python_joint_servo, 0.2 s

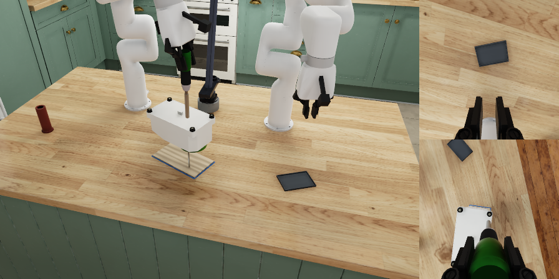R joints 18 12 26 75 3 81 -33, 476 61 432, 7 27 -96, 97 -25 0, 36. L joints 7 -26 -19 132 -9 73 8, 400 430 280, 0 1 -100, 27 -96 -1, 16. Camera 1362 370 815, -79 -21 -58, -26 97 0
right.servo_j([0.306, 0.203, 0.459, 1.302, 0.057, 1.420, -0.573])
right.gripper.move(0.036)
left.servo_j([0.116, -0.452, -0.334, 2.300, -0.157, 1.270, 0.136])
left.gripper.move(0.016)

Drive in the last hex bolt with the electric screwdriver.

right.servo_j([0.219, 0.019, 0.425, 1.503, 0.166, 1.397, -0.683])
right.gripper.move(0.000)
